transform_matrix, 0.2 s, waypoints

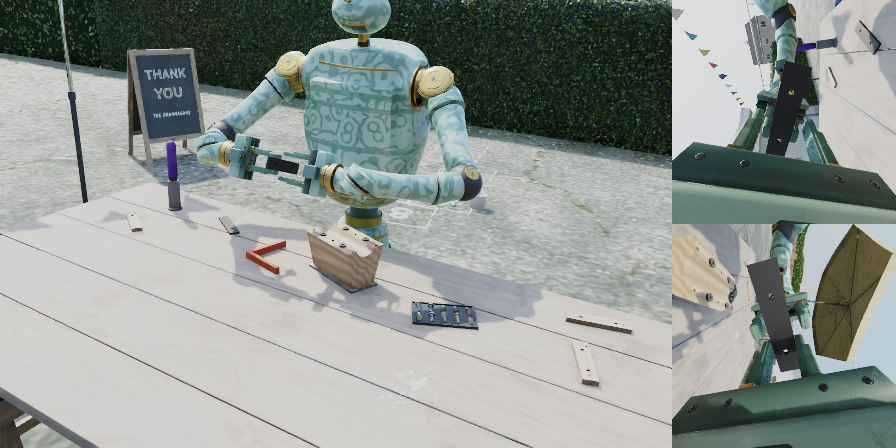R 493 -11 278, 0 100 0, -34 0 94, 30. L 470 11 270, 0 -100 0, 35 0 -94, 54. Base. Camera 1634 830 692, -80 -46 -38, -51 86 4
right matrix: -0.940 -0.341 -0.003 0.493 -0.004 0.004 1.000 -0.011 -0.341 0.940 -0.005 0.278; gripper: 0.030
left matrix: -0.938 0.345 0.001 0.470 -0.003 -0.003 -1.000 0.011 -0.345 -0.938 0.004 0.270; gripper: 0.054
base: 0.000 0.000 0.000

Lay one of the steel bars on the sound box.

right matrix: -0.940 -0.340 -0.003 0.493 -0.004 0.002 1.000 -0.011 -0.340 0.940 -0.003 0.279; gripper: 0.020
left matrix: -0.938 0.347 0.002 0.470 -0.003 -0.002 -1.000 0.007 -0.347 -0.938 0.003 0.270
